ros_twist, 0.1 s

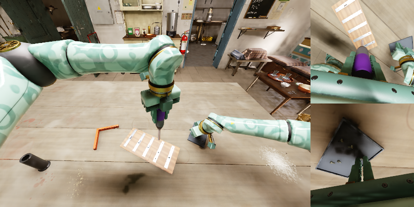R 508 -224 778, 32 13 -94, -38 93 0, 6. L 408 -9 1045, -1 -1 -100, 43 -90 0, 33. Base. Camera 165 2 1340, 73 2 -68, 3 -100 0

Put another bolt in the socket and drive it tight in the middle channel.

right_twist: {linear: {x: 0.007, y: 0.001, z: -0.009}, angular: {x: 0.00, y: 0.00, z: 0.00}}
right_gripper: {position: 0.003}
left_twist: {linear: {x: 0.000, y: 0.000, z: 0.000}, angular: {x: 0.00, y: 0.00, z: 0.00}}
left_gripper: {position: 0.023}
cmd_vel: {linear: {x: 0.000, y: 0.000}, angular: {z: 0.00}}
